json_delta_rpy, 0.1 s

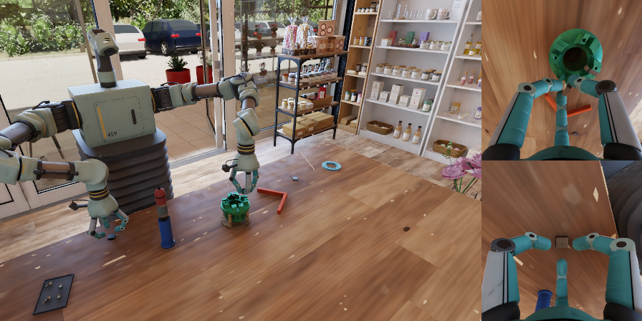R 356 -169 788, 0 -1 -100, -50 86 -1, 37, tips 0 -26 132, 23 14 132, -23 14 132. L 561 271 892, 5 -5 -100, -82 -57 -2, 15, tips 0 20 146, 6 -4 142, -17 -10 146. Base. Camera 1252 -254 1460, -72 52 -46, 59 81 -1

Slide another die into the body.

{"left": {"position": {"x": 0.1, "y": -0.7, "z": -0.8}, "rotation": {"roll": 0.0, "pitch": 0.2, "yaw": -0.2}, "grip": 0.00}}
